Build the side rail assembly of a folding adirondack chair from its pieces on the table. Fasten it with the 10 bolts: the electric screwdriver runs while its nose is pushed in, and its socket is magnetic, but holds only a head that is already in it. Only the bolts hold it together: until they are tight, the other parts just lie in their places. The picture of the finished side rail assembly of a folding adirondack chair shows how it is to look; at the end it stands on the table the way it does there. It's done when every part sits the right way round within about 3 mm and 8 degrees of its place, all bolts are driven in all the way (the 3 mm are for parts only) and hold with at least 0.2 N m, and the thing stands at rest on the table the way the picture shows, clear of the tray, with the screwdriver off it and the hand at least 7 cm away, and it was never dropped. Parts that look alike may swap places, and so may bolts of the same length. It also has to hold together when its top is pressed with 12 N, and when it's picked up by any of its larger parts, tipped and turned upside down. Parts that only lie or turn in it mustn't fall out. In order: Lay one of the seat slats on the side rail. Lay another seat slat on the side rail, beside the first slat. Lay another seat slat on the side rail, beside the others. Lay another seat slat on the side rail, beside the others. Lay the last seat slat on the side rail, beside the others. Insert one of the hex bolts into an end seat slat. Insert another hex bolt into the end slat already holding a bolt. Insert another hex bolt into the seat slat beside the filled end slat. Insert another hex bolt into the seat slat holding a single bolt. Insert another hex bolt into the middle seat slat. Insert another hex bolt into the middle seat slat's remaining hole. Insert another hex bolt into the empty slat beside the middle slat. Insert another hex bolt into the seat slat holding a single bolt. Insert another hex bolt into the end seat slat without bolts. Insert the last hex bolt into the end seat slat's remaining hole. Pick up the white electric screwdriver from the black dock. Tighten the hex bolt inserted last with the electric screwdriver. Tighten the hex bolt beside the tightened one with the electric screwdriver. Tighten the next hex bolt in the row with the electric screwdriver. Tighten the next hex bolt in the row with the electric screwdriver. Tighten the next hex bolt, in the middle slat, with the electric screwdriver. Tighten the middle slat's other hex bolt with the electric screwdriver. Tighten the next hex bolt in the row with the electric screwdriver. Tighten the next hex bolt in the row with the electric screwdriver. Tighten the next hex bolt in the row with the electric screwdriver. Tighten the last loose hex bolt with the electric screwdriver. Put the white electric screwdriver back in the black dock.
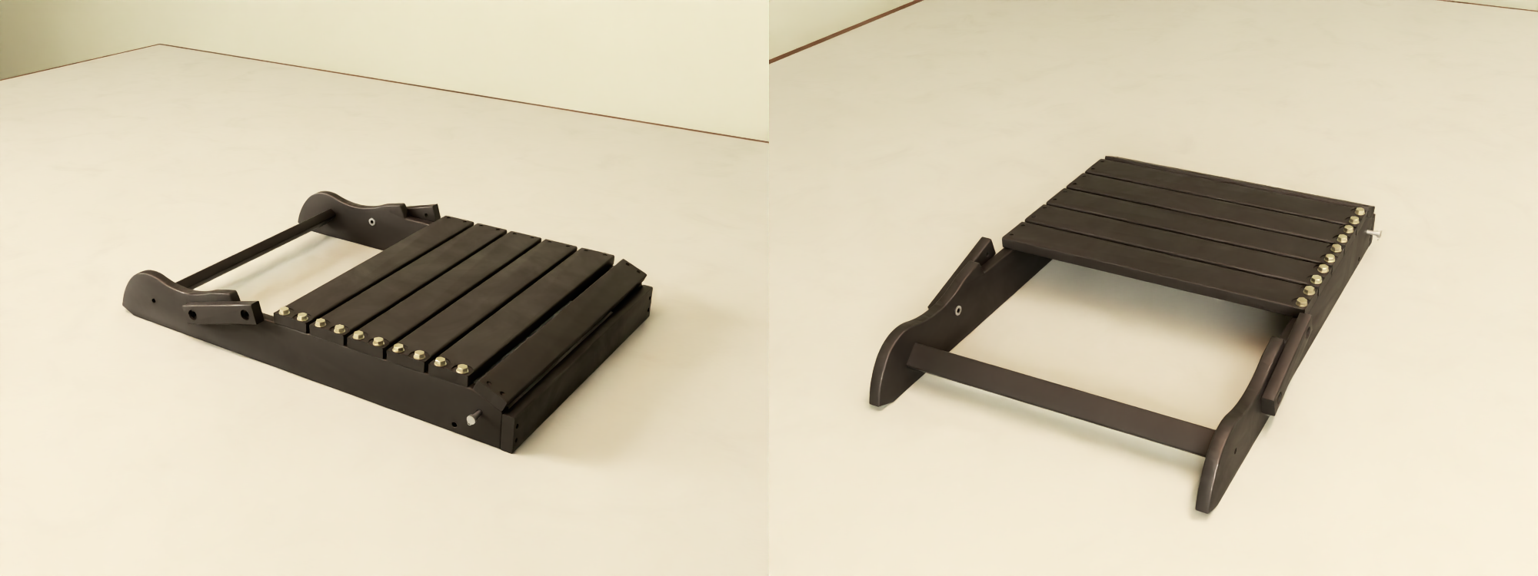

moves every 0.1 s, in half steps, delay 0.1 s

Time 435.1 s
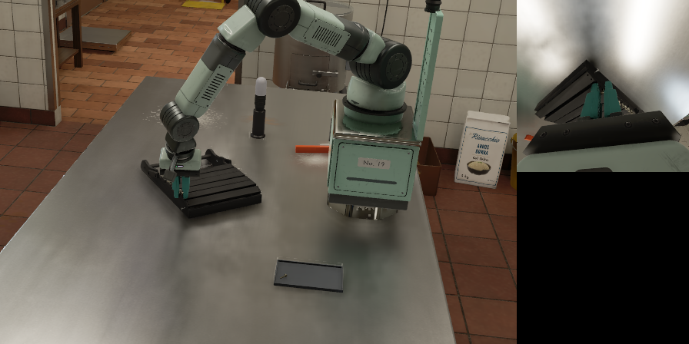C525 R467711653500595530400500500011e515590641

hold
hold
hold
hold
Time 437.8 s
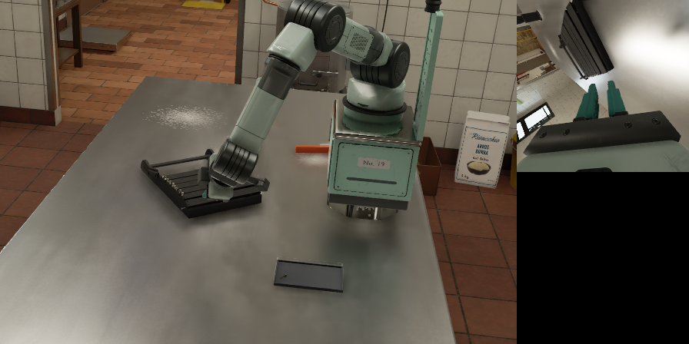C525 R486692622471563573509577437020e536591617

R542502456541428470500
R543504457540428473500
R544506457540428473500
R544506459543428474500
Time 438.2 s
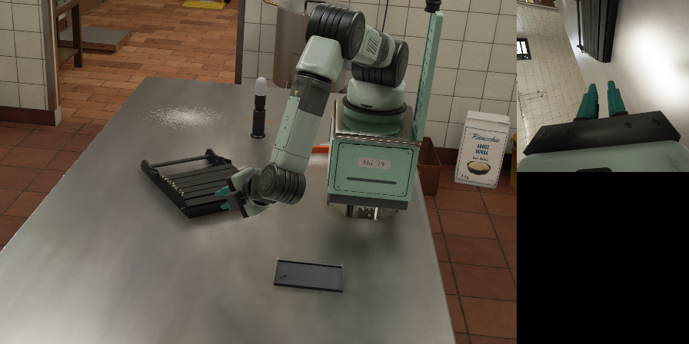C525 R495692612446551567551583478020e546593610

R545510461544428477500
R546512463544428480500
R547514462544428480500
R550514462545426482500
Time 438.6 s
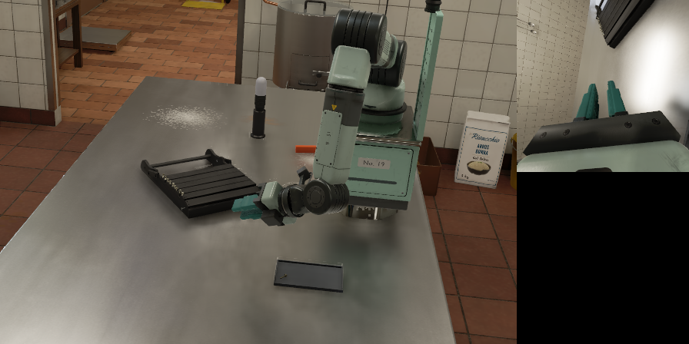C525 R504694604423544547561571534020e558593606

R551514464544424484500
R551514469544424489500
R552516470543424491500
R550518471542424492500
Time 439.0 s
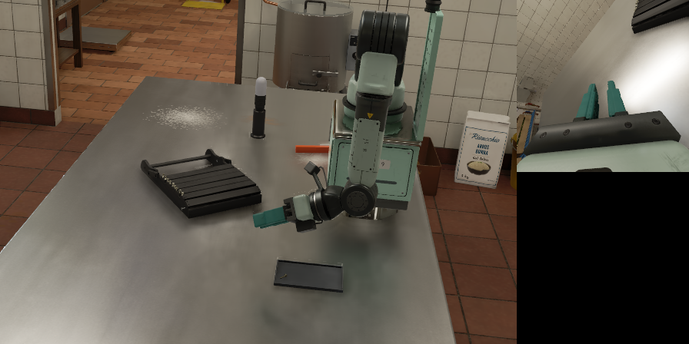C525 R514697596411542514535546582020e569592603

R549522472541424495500
R550528471538424499500
R550538471537422500500
R547544473533424502500
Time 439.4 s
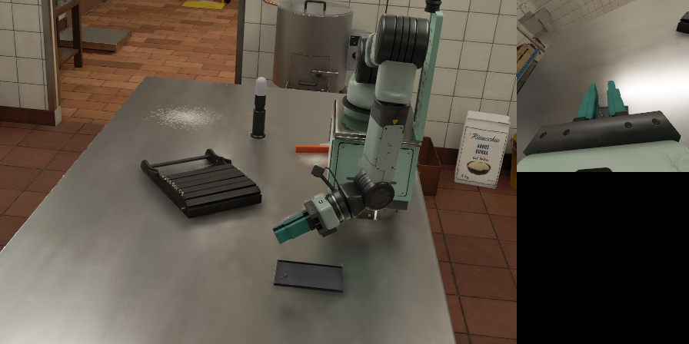C525 R525702590414546478485519597020e578593601

R542552476527434503500
R533552481518448504500
R521540488510466501500
R510526494505482502500
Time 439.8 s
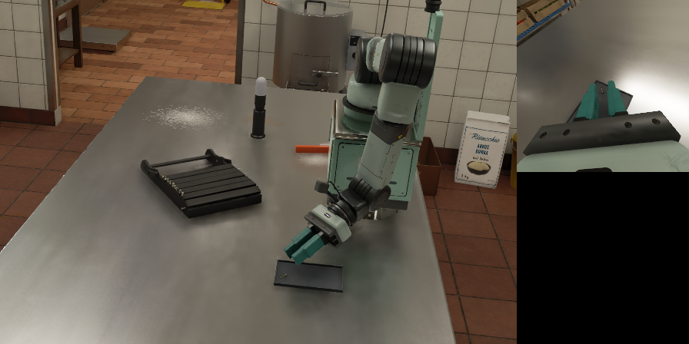C525 R533713586430551451443501582020e582604597

R505512497503492501500
hold
hold
hold
hold
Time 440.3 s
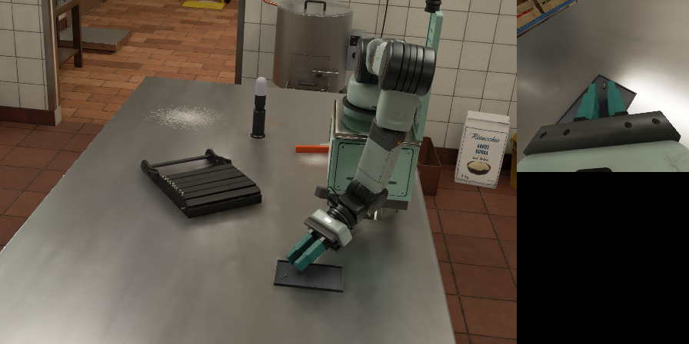C525 R534715585431551449440500580020e582606597

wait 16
R498500501500500500495
R495502498
R491504496
R485508490
R479512484500498500500
